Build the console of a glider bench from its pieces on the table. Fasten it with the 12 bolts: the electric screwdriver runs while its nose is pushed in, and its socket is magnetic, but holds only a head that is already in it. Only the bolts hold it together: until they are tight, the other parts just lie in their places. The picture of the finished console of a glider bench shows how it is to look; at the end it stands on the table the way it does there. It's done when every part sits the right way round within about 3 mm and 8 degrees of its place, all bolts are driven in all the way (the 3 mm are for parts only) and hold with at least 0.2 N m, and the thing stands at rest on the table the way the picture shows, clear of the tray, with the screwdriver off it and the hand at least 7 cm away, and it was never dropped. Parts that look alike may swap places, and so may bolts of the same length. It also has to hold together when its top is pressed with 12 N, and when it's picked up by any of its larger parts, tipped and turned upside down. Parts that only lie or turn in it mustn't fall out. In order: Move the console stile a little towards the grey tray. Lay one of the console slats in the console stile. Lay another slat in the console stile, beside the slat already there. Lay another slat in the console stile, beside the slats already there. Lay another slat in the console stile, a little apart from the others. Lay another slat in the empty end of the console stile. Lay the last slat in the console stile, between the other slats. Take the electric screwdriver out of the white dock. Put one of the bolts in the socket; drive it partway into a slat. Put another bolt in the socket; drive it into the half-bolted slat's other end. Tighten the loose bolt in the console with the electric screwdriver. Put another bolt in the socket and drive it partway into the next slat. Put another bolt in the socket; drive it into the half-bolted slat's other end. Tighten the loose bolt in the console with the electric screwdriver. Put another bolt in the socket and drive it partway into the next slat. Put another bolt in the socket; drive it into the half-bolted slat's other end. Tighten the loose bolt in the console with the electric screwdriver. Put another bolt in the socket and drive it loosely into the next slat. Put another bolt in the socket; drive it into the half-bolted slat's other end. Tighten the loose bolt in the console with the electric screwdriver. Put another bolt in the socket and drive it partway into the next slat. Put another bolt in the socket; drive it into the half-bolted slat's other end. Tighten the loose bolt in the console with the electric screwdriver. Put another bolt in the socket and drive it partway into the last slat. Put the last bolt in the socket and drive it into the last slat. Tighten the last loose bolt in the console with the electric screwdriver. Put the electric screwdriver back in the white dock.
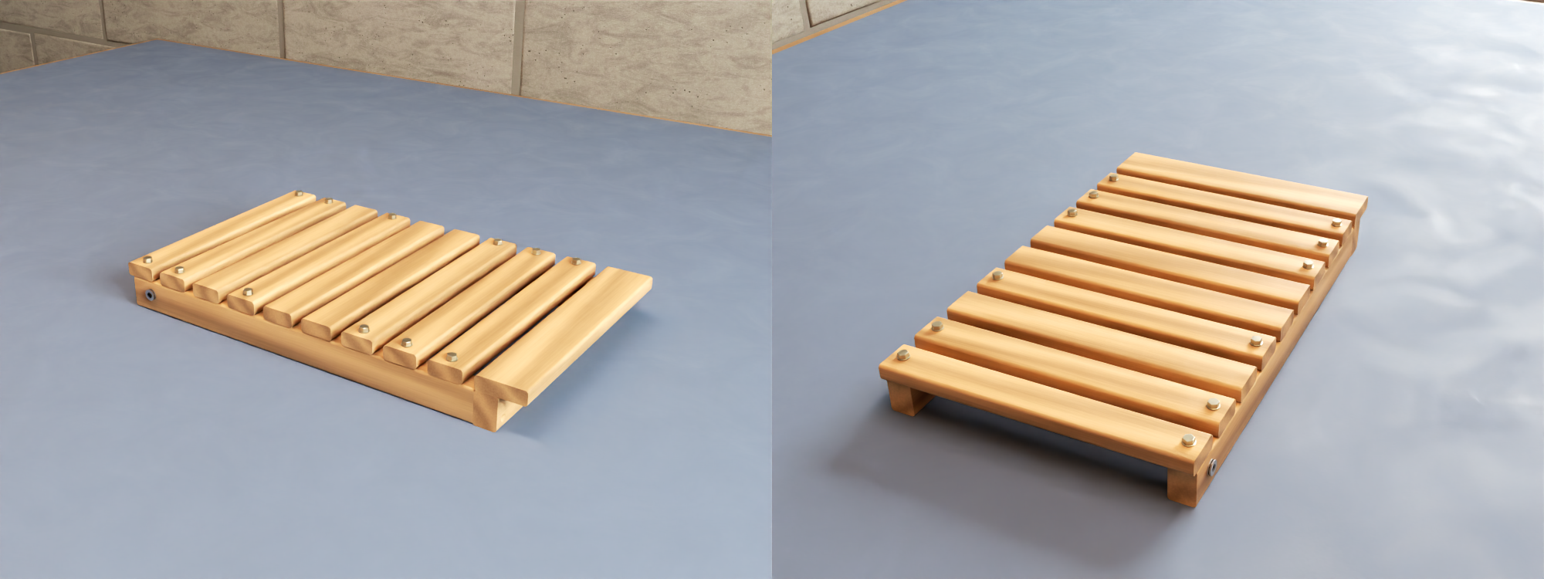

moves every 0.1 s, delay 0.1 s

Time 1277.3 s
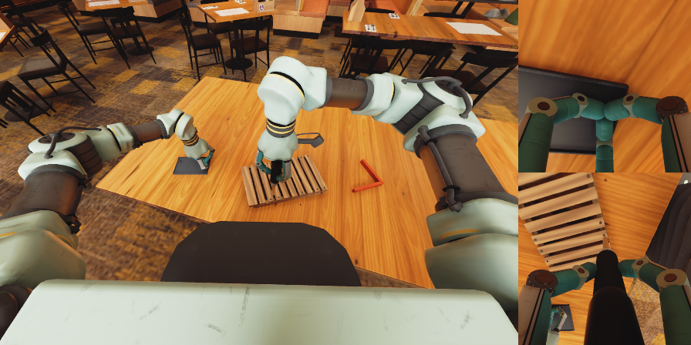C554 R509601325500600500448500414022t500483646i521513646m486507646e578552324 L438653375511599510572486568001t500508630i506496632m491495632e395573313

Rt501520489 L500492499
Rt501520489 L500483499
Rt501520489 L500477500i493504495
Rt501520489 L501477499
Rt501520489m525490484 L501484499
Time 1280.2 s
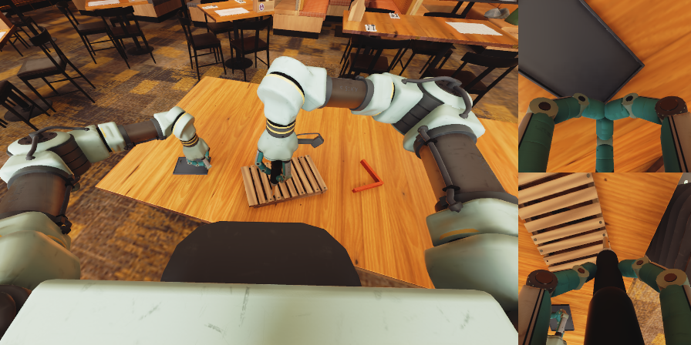C555 R509601325500600500448500414022t500483646i521513646m486508646e578552324 L441647364505599509509490599000t500508631i505497633m492495633e390572310

Rt501520489 L507499473496452499500
Rt501520489 L506499473496452499500
Rt501520489 L506499473496452500500
Rt501520489 L506500474496452500500
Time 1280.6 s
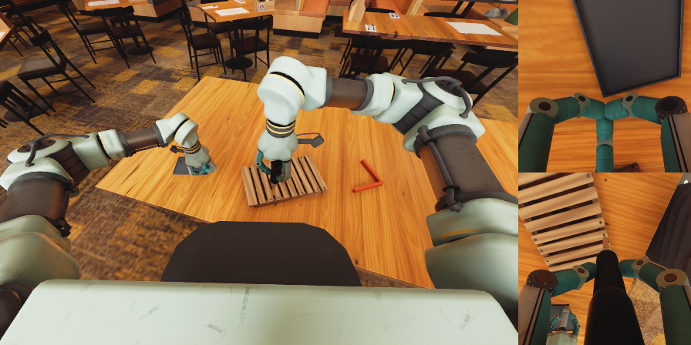C555 R509601325500600500448500414022t500483646i521513646m486508646e578552324 L442647356502600507461494592000t500508631i505497633m492495633e388576307

Rt501520489 L506501474496452499500
Rt501520489 L507502475496452499500
Rt501520489 L508504476497452499500i495505495
Rt501520489 L508508477497455499500
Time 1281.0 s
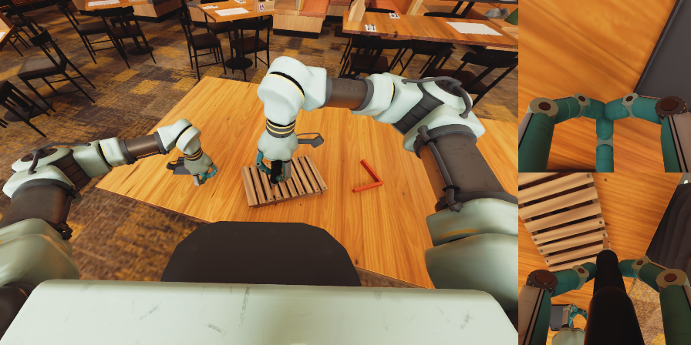C555 R509601325500600500448500414022t500483646i521513646m486508646e578552324 L445648347500600503415499552000t500508631i505497633m492495633e387580305

Rt501520489 L507512480497462500500
Rt501520489 L505515487498476500500t500496497
Rt501520489 L503514493499488500500t500498499i497503497m503502498
Rt501520489 Lt500499500i499501500m501500500
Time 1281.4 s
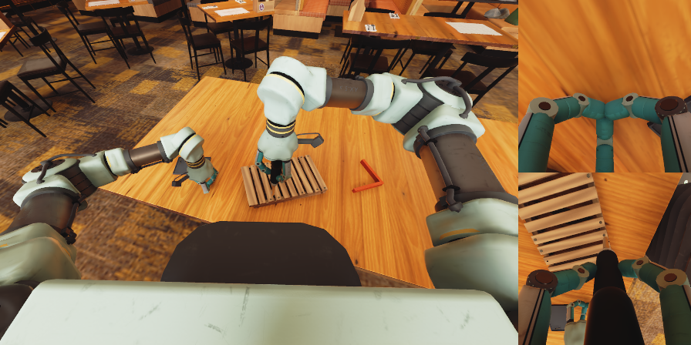C554 R509601325500600500448500414022t500483646i521513646m486508646e578552324 L446652342500600500402500521000t500508631i506497633m492495633e388586303

Rt501520489 Lt500501500i501499500m499499500
Rt501520489 L500500499t500503500i503499500m497499500
Rt501520489 Lt500505500i504498500m496498500
Rt501520489 Lt500505501i504498500m496498500
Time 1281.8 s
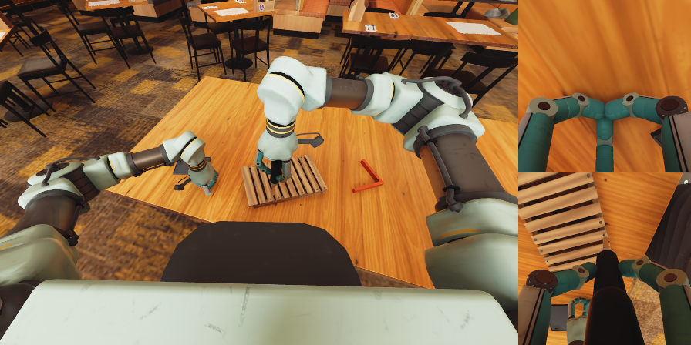C554 R509601325500600500448500414022t500483646i521513646m486508646e578552324 L446654342500600500402500519003t500509630i507496633m490495633e388587303

Rt501520489 Lt500504501i503498500
Rt501520489 Lt500503501
Rt501520489i472484481 Lt500503501
Rt501520489
Rt501520489 L500496499500501500500
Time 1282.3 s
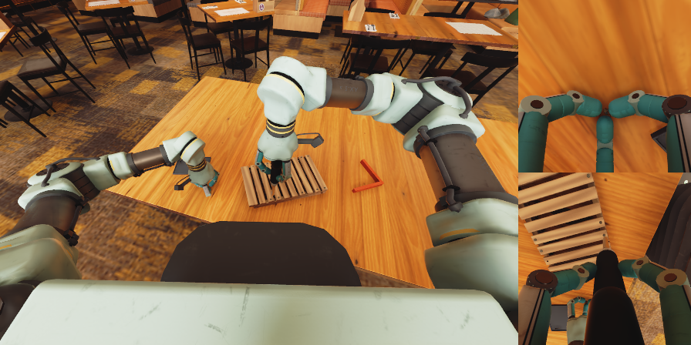C554 R509601325500600500448500414022t500483646i521513646m486508646e578552324 L446654342500600500402500520012t500514630i511494633m487493633e388587303

Rt501520489 L499488499500505500500
Rt501520489 L499483498500514500500i501499500
Rt501520489 L499485498500530500500t500499501i502499500
Rt501520489 L500490497500545500500i502499500
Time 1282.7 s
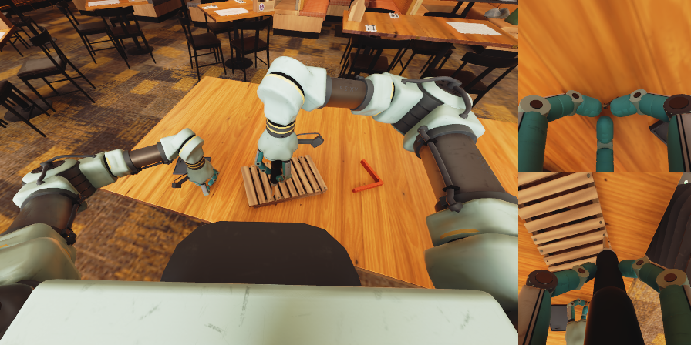C555 R509601325500600500448500414022t500483646i521513646m486508646e578552324 L446650342500600500406500533013t500515631i511493633m487493633e387584303

Rt501520489 L499494498500554500500
Rt501520489 L499495498500558500500t500500501
Rt501520489 L499495497500559500500
Rt501520489 L499495497500559500500
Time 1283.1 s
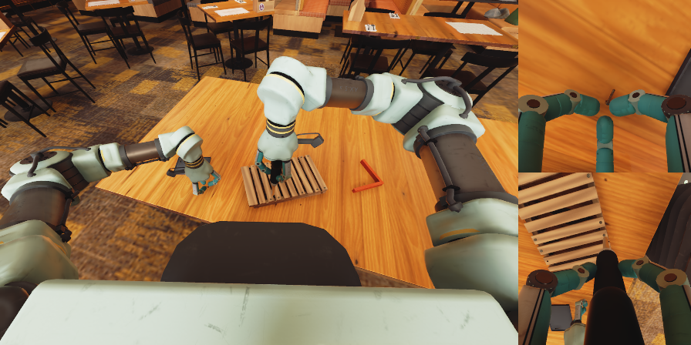C555 R509601325500600500448500414022t500483646i521513646m486508646e578552324 L445649341500600500452500588013t500515633i513493633m487493633e386578305

Rt501520489 L499495497500559500500
Rt501520489 L499496497500559500500
Rt501520489 L499496496500559500500
Rt501520489 L499496496500559500500
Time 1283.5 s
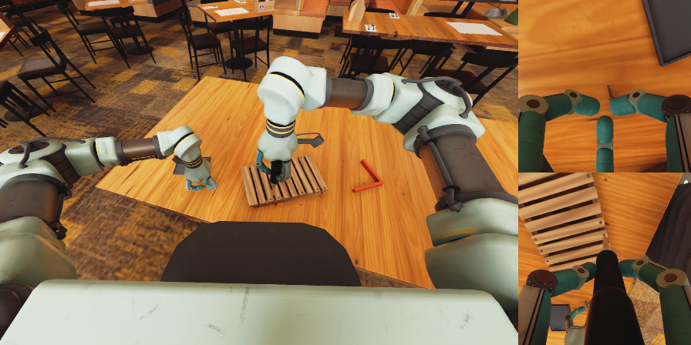C555 R509601325500600500448500414022t500483646i521513646m486508646e578552324 L445648341500600500518500598013t500515633i513493633m487493633e386572307

Rt501520489 L498496497500559500500
Rt501520489 L498496497500559500500
Rt501520489 L498495497500559500500
Rt501520489 L499495497500559500500
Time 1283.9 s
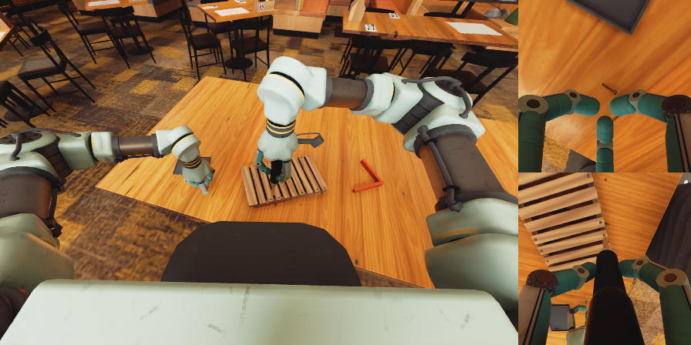C555 R509601325500600500448500414022t500483646i521513646m486508646e578552324 L444647340500600500570500571013t500515633i513493633m487493633e385567308

Rt501520489 L499495497500559500500
Rt501520489 L499496496500559500500
Rt501520489 L499496496500559500500
Rt501520489 L499496497500552500500
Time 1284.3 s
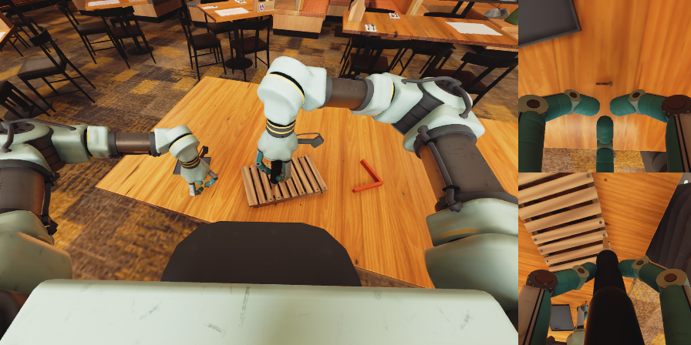C555 R509601325500600500448500414022t500483646i521513646m486508646e578552324 L443646339500600500599500511013t500515633i513493633m487493633e385562309

Rt501520489 L500497498500535500500
Rt501520489m525490485
Rt501520489
Rt501519489
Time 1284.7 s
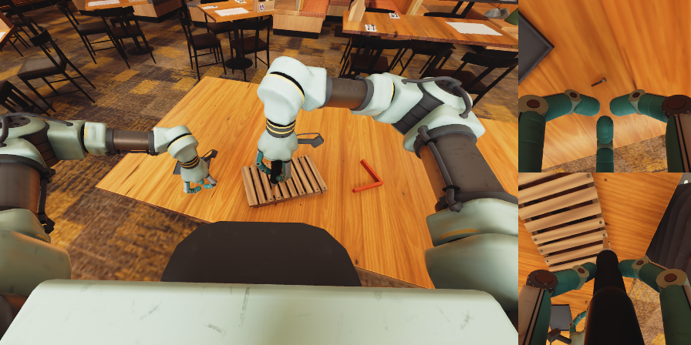C555 R509601325500600500448500414022t500483646i520513646m486508647e578552324 L443646339500600500598500480013t500515633i513493633m487493633e386560309

Rt501519489
Rt501519489
Rt501519489
Rt501519489
Rt501519489m525489484
Rt501519489
Rt501519489
Rt501519489
Rt501519489
Rt501519489
Rt501519489
Rt501519490
Rt501519490
Rt501519490
Rt501519490
Rt501519490
Rt501519490
Rt501519490
Rt501519490
Rt501519490
Rt501519490
Rt501519490
Rt501519490
Rt501519490
Rt501519490
Rt501519490
Rt501519490
Rt501519490
Rt501519490
Rt501519490
Rt501519490
Rt501519490
Rt501519490 L502497500t500499499i499501499m501500499
Rt501519490 L506494506500498500500t500499500i499500500m501500500
Rt501519490 L510491511500496500500
Rt501519490 L509492510500496500500
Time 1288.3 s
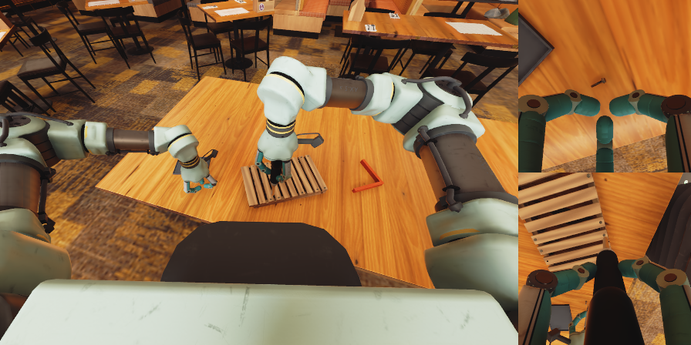C554 R509601325500600500448500414022t500483646i520513646m486508647e578552324 L445645341500600500598500482012t500514632i512493632m487493633e387559310

Rt501519490
Rt501519490
Rt501519490
Rt501519490
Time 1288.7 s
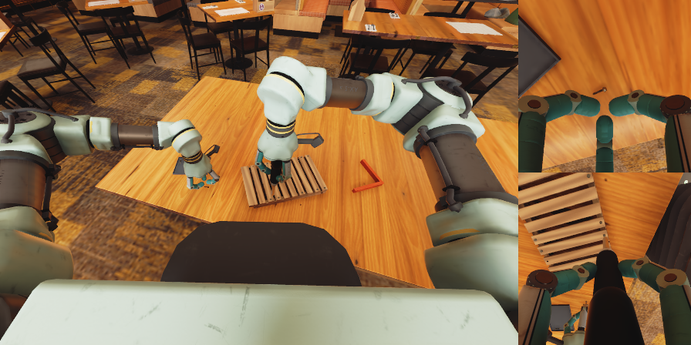C555 R509601325500600500448500414022t500483646i520513646m486508647e578552324 L446644342500600500599500484012t500514633i512493633m488493633e388559311

Rt501519490
Rt501519490
Rt501519490
Rt501519490
Rt501519490
Rt501519490
Rt501519490
Rt501519490
Rt501519490
Rt501519490
Rt501519490
Rt501519490
Rt501519490
Rt501519490
Rt501519490
Rt501519490
Rt501519490
Rt501519490
Rt501519490 L501506500500502500500
Rt501519490 L501514501500504500500
Rt501519490 L501521501500505500500
Rt501519490 L500523501
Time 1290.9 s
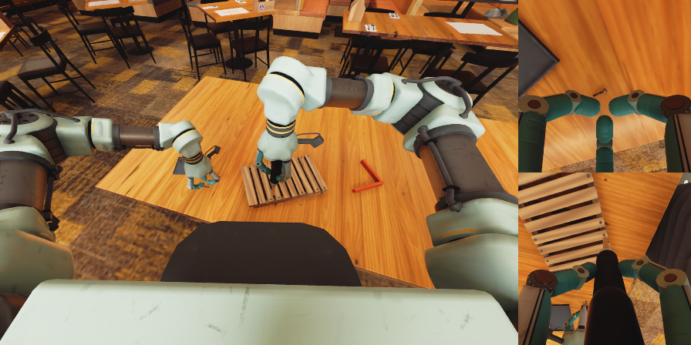C554 R509601325500600500448500414022t500483646i520513646m486508647e578552324 L446647343500600499598500482012t500514633i512493633m488493633e389561312

Rt501519490 L500519501
Rt501519490i472483480 L499514500
Rt501519490 L500509500
Rt501519490m524490485 L500507499
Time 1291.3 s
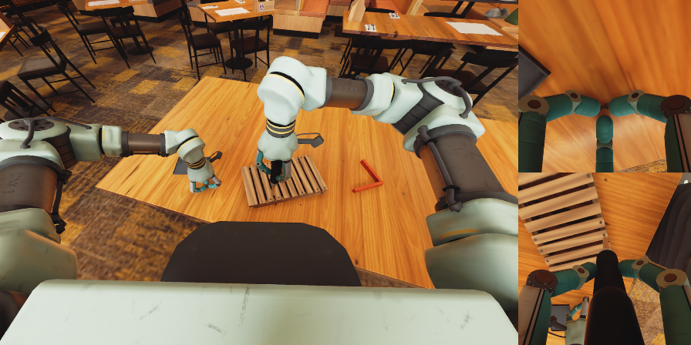C555 R509601325500600500448500414022t500483646i520513646m486508647e578552324 L446653343500600500598500480012t500514633i512493633m488493633e390565312

Rt501519490i472484481 L501505500
Rt501519490
Rt501519490 Li501500500
Rt501519490 Lt500496500i496503500m504502500
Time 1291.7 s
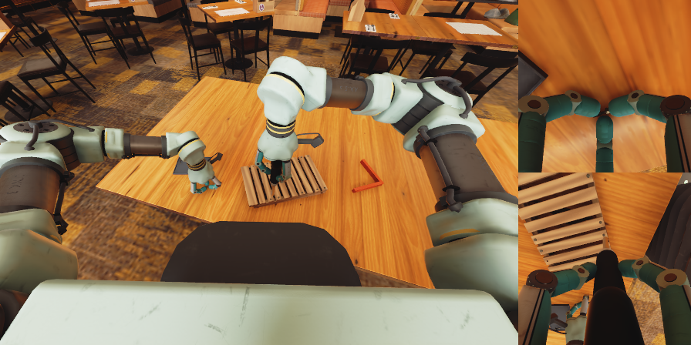C554 R509601325500600500448500414022t500483646i520513646m486508647e578552325 L446655344500600500598500480012t500514632i511493632m487493632e390565312

Rt501519490
Rt501519490 Lt500496501
Rt501519490 Lt500496501i497502501m504502501
Rt501519490 Lt500496501i497502501
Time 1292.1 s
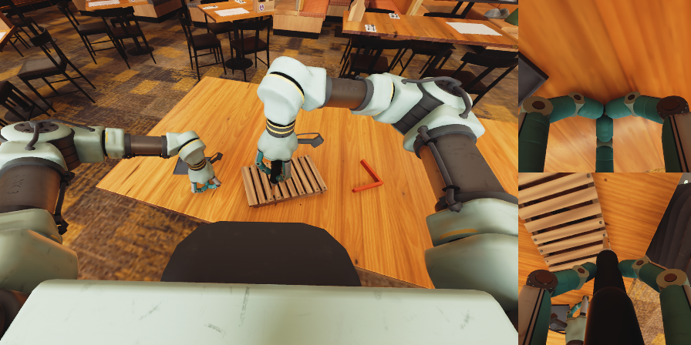C554 R509601325500600500448500414022t500483646i520513646m486508647e578552324 L446655344500600500598500479004t500509632i508495632m491494632e390565312

Rt501519490 Lt500501500i500501500m500501500
Rt501519490 Lt500499498i498502497m502502497
Rt501519490 Lt500497497i495503495m505503495
Rt501519490 L500499498i494504496m506503496
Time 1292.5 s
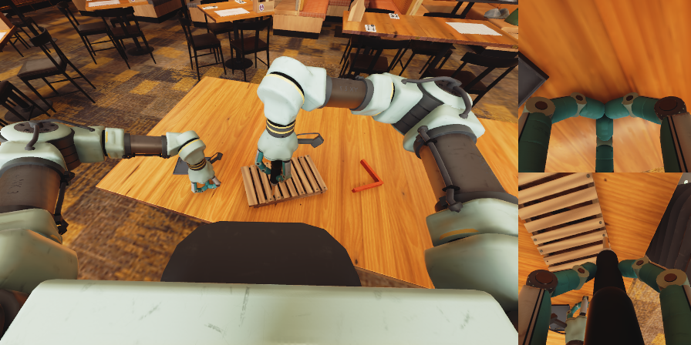C554 R509601325500600500448500414022t500483646i520513646m486508647e578552324 L446655344500600500598500479002t500508631i507496631m491495631e390566312

Rt501519490 L500491498i495503497
Rt501519490 L500484498t500499499i498502499m503501499
Rt501519490 L501476499t500498499i497502499
Rt501519490 L501474499i496502498m504502498
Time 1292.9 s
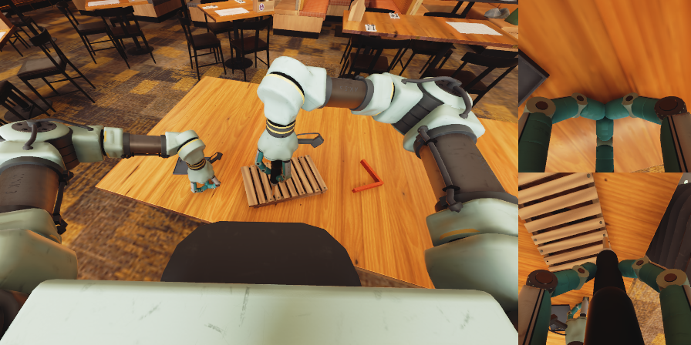C555 R509601325500600500448500414022t500483646i520513646m486508647e578552324 L446651343500600500598500480001t500508632i507496631m492495631e390563312

Rt501519490 L501475499t500497498i495502497m505502497
Rt501519490 L501480499t500496497m506503496
Rt501519490 L500487498i495503496
Rt501519490 Lm505503496
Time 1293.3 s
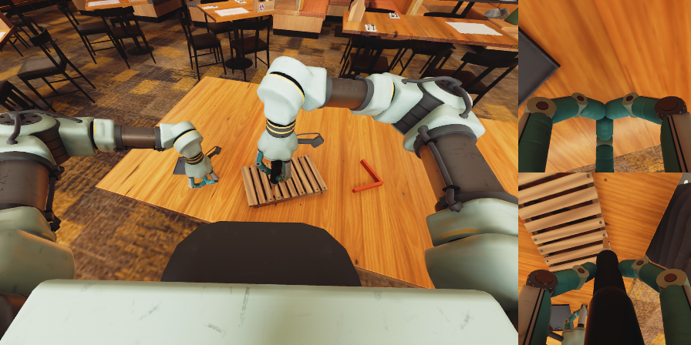C555 R509601325500600500448500414022t500483646i520513646m486508647e578552324 L446644344500600500598500480001t500508632i506496631m492495631e389559311

Rt501519490 L500497499
Rt501519490
Rt501519490
Rt501519490
Rt501519490
Rt501519490
Rt501519490
Rt501519490
Rt501519490
Rt501519490
Rt501519490
Rt501519490
Rt501519490
Rt501519490
Rt501519490
Rt501519490i472483480
Rt501519490
Rt501519490
Rt501519490
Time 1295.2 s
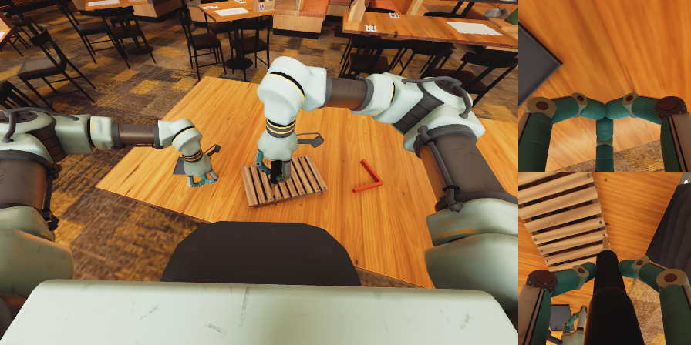C555 R509601325500600500448500414022t500483646i520513646m486507647e578552324 L446644343500600500598500480001t500508632i506496631m492495631e389559311

Rt501519490
Rt501519490m524489485
Rt501519490
Rt501519490
Rt501519490
Rt501519490
Rt501519490
Rt501519490
Rt501519490
Rt501519490 L501499499500497500500
Rt501519490 L501501499500485500500
Rt501519490 L501502498500471500500
Rt501519490 L501504498500461500500
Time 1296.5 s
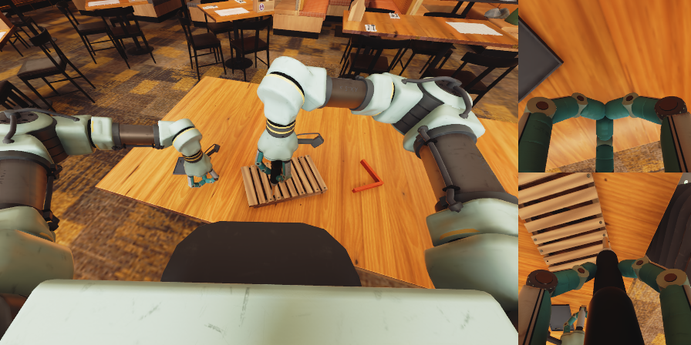C555 R509601325500600500448500414022t500483646i520513646m486507647e578552324 L446645343500600500600500493001t500508632i506496631m492495631e388560311

Rt501519490 L501504498500456500500
Rt501519490 L501505499500455500500
Rt501519490 L501505499501455500500i495502496e501512499
Rt501519490 L502508498501458500500
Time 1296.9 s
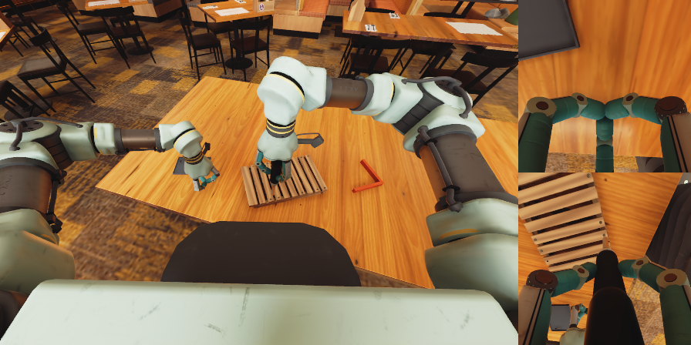C555 R509601325500600500448500414022t500483646i520513646m486507647e578551324 L446647343501600500587499549001t500508632i506496631m492495631e388565310

Rt501519490 L502511497500462500500
Rt501519490 L501514496500471500500
Rt501519490 L501513497500481500500
Rt501519490 L500512497500490500500
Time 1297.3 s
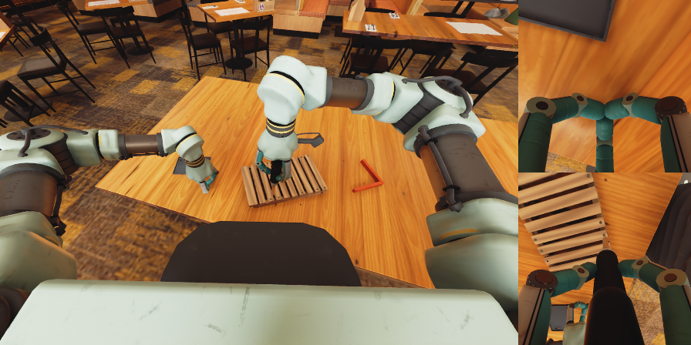C555 R509600325500600500448500414022t500483646i520513646m486507647e578551324 L446651343501600500569499573001t500508632i506496631m492495631e388569309

Rt501519490 L500510498t500497498i496502497m504503497
Rt501519490 Lt500499499i499501499m501501499
Rt501519490 L500503499t500501500i501500500m499500500
Rt501519490 Lt500502500i502499500m498499500
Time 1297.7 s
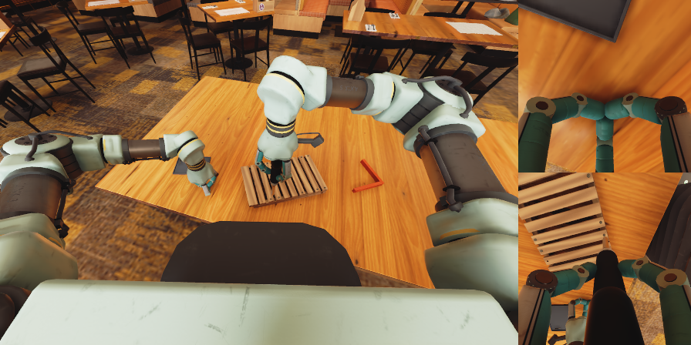C555 R509600325500600500448500414022t500483646i520513646m486507647e578551324 L446654342501600500566499575002t500509632i507496631m491495632e388571309

Rt501519490m524490485 Lt500504500i503498500m497498500
Rt501519490 Lt500504500i504498500m496498500
Rt501519490 Lt500504500i504498500m498498500
Rt501519490 Lt500502501i503498501m498499501
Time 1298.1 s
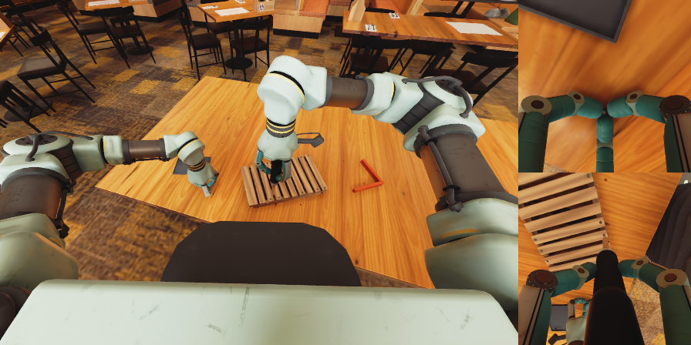C555 R509600325500600500448500414022t500483646i520513646m486507647e578551324 L446654342501600500566499575011t500514632i511494631m488493632e388571309

Rt501519490 Lt500502501
Rt501519490 L501498499
Rt501519490 L501497499
Rt501519490 L501490499500503501500
Rt501519490 L502484498500508501500i501500500
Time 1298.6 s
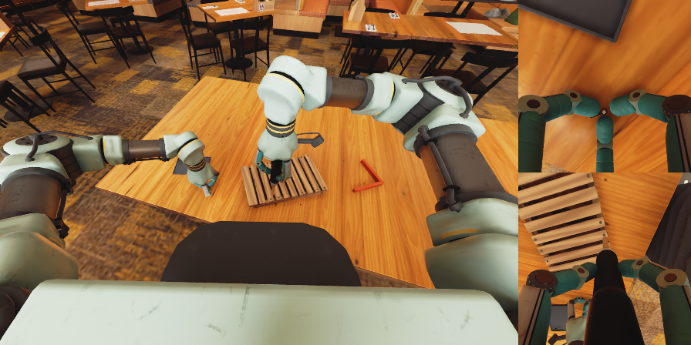C555 R509600325500600500448500414022t500483646i520513646m486507647e578551324 L446653342501600500566500575013t500515633i512493632m487493632e388571309

Rt501519490 L501482497500524500500
Rt501519490 L498484496500539500500
Rt501519490 L496488494500551500500
Rt501519490 L495490493500555500500
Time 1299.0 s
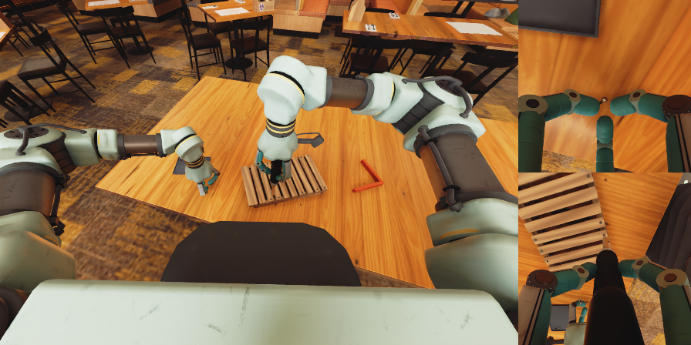C555 R509600325500600500448500414022t500483646i520513646m486507647e578551324 L445648342500600500589500546014t500515633i513493632m487493632e387565310

Rt501519490 L495491492500557500500
Rt501519490 L495491492500554500500
Rt501519490 L496493494500539500500
Rt501519490 L498495496500521500500
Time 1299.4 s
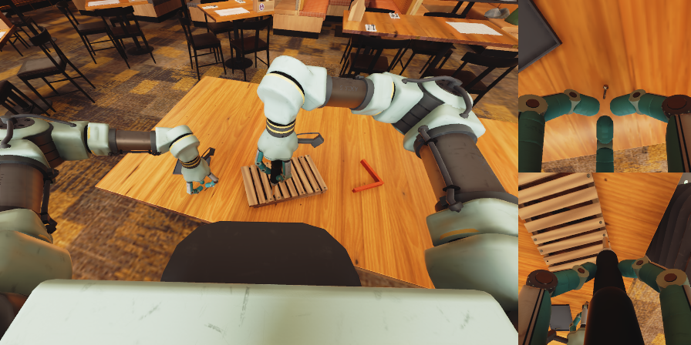C555 R509600325500600500448500414022t500483646i520513646m486507647e578551324 L444646339500600500599500484014t500515633i513493632m487493632e386560309

Rt501519490 L500497499
Rt501519490
Rt501519490
Rt501519490
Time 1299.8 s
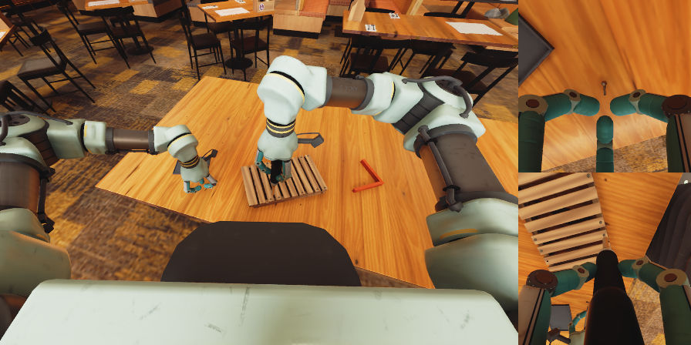C555 R509600325500600500448500414022t500483646i520513646m486507647e578551324 L443646339500600500598500481014t500515633i513493632m487493632e386559309

Rt501519490
Rt501519490
Rt501519490
Rt501519490
Rt501519490
Rt501519490
Rt501519490
Rt501519490
Rt501519490
Rt501519490i472484480
Rt501519490
Rt501519490
Rt501519490
Rt501519490 L500499499
Rt501519490 L500507498500498500500
Rt501519490 L500517498500496500500
Rt501519490 L500521498500496500500
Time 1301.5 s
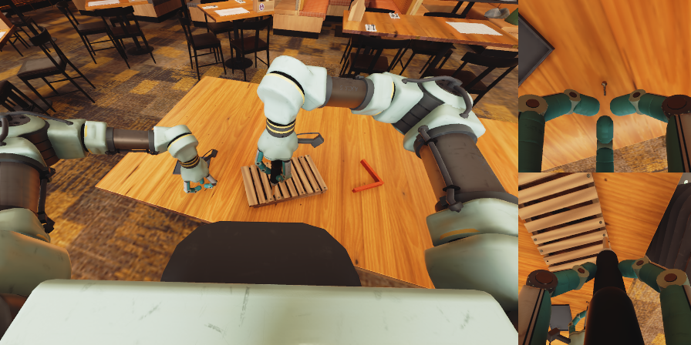C554 R509600325500600500448500414022t500483646i520513646m486507647e578551324 L443647339500600500598500482014t500515633i513493632m487493632e386561309

Rt501519490 L500519499
Rt501519490 L499514499
Rt501519490 L500509499
Rt501519490 L500505499
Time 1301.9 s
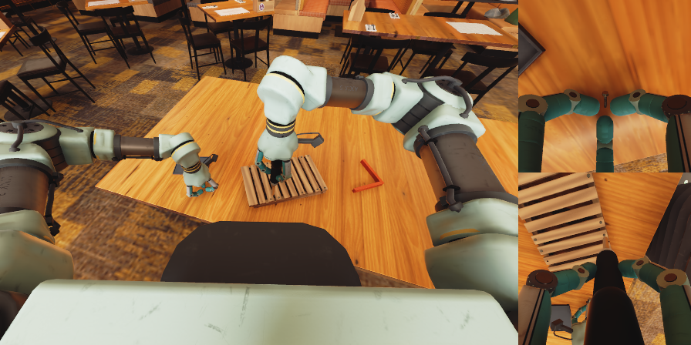C555 R509600325500600500448500414022t500483646i520513646m486507647e578551324 L443654339500600499599499485014t500515633i513493632m487493632e387564309

Rt501519490
Rt501519490
Rt501519490 Lt500498501i498501501m502501501
Rt501519490 Lt500496501i496502501m504502501
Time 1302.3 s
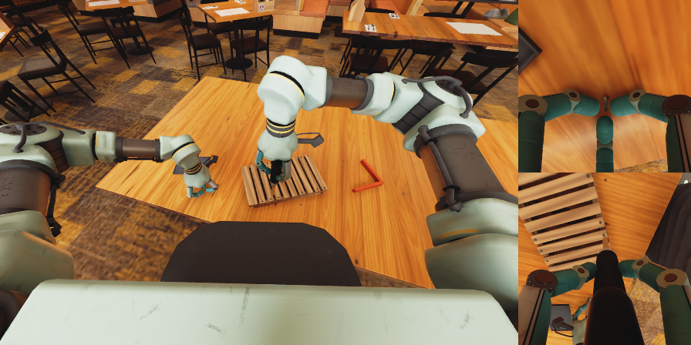C554 R509600325500600500448500414022t500483646i520513646m486507647e578551324 L443654340501600500599499485013t500515632i513493632m487493632e387565310

Rt501519490 Lt500496500
Rt501518490 Lt500495500i496502500m504502500
Rt501518490 Lt500495500i496503500m505502500
Rt501519490i472483480 Lt500496500i496502500m504502500
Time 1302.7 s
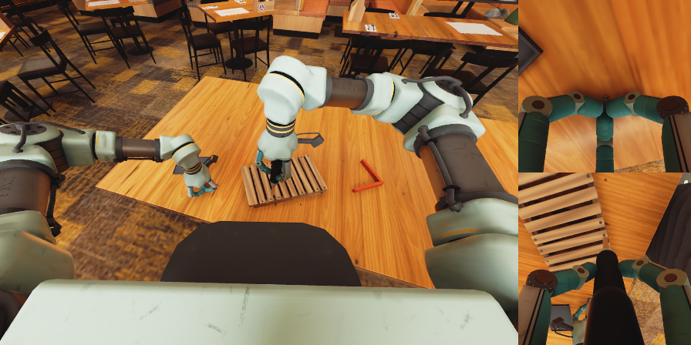C554 R509600325500600500448500414022t500483646i520513646m486507647e578551324 L443654340501600500599499485001t500508632i508496632m492496632e387565309

Rt501519490 Lt500496500i496502500m504502500
Rt501519490 Lt500499499i499501499m501501499
Rt501519490 Lt500498498i497502497m504502497
Rt501519490 Lt500497497i496503496m504503496
